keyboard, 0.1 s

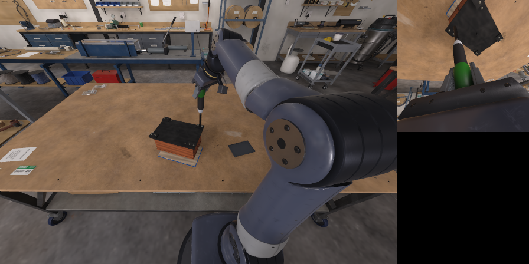R 4 289 515, -34 87 36, -74 -1 -68, 35. Base. Head 0 45. Camera 698, 0 71 70, 100 0 0

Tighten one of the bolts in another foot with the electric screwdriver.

> d4 f1 w9 x35
